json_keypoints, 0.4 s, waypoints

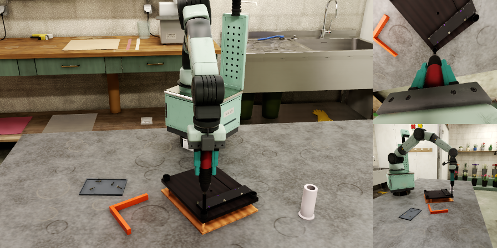R 457 351 208, 1 1 -100, -67 74 0, 34. Camera 1141 840 712, -71 -58 -40, -63 78 0
{"arm": {"points": [455.8, 350.3, 328.3, 475.2, 331.0, 208.4, 439.3, 370.9, 208.2]}}

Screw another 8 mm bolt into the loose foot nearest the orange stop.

{"arm": {"points": [455.9, 350.0, 326.4, 463.8, 343.3, 206.4, 450.4, 358.2, 206.4]}}
